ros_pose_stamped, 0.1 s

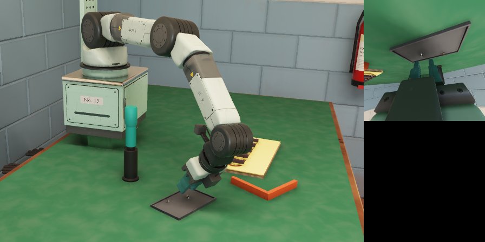R 361 -357 42, -51 40 -76, -62 -79 -1, 24. Camera 577 -1385 552, -21 93 -31, 97 24 4
pose: {position: {x: 0.3609, y: -0.3568, z: 0.0415}, orientation: {x: -0.888, y: 0.305, z: 0.326, w: 0.115}}
gripper: {position: 0.0240}

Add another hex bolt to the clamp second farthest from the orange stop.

pose: {position: {x: 0.3594, y: -0.3561, z: 0.0419}, orientation: {x: -0.927, y: 0.197, z: 0.312, w: 0.067}}
